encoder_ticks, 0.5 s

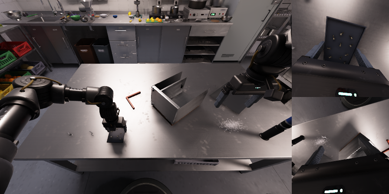R joints -31 136 40 130 -63 28 165, 403 -339 1091, 0 0 -100, 0 100 0, 110. L joints 80 25 -109 105 -70 -14 -13, 454 178 775, 0 -1 -100, -3 -100 1, 96. Torso joints 727. Base. Camera 131 0 1423, 68 0 -73, -1 -100 0
1698,3596,2506,3525,1331,2368,3920,110,2963,2334,813,3238,1253,1890,1898,96,727,0,0,2048

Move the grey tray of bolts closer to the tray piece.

1697,3597,2506,3524,1331,2368,3921,110,2958,2333,812,3231,1257,1888,1892,110,728,0,0,2048
